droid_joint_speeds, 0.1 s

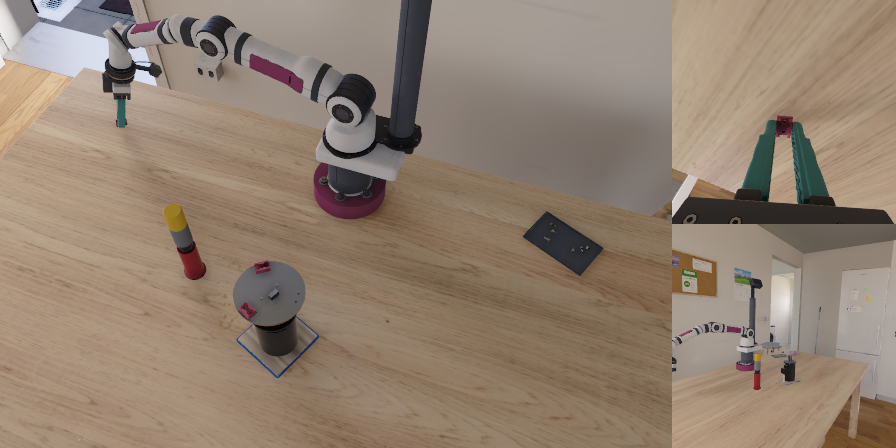R joints 94 73 40 -5 64 -64, 4 -618 34, 16 -22 -96, 80 60 0, 17. Camera 844 283 1118, -54 -20 -82, -34 94 -1

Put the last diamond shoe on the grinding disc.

[-0.30, -0.46, 0.56, -0.13, 0.01, 0.24, 1.00]
